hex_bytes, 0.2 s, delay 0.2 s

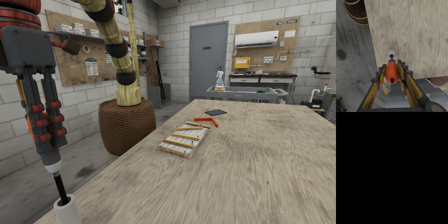R -237 120 260, -1 100 -3, 87 -1 -49, 33. Base. Camera 1141, -1 29 96, 100 3 0

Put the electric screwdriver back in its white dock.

8097FB90F800800800FFF800800800
